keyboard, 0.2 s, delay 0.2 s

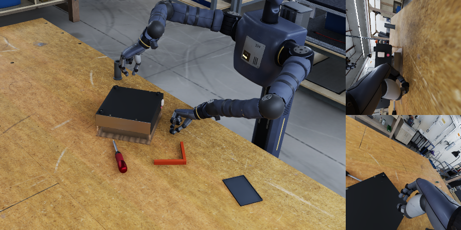R -127 901 1688, -1 100 0, -99 -1 -16, 14, tips 15 32 124, 23 61 125, 6 61 125, -10 40 66, -21 39 59. L 75 1133 1597, -56 74 -36, 62 9 -78, 0, tips 15 -39 124, 16 -57 125, 6 -45 63, -10 -43 56, -22 -42 51. Base. Camera 1152, 4 55 84, 100 -6 0

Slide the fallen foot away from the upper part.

-
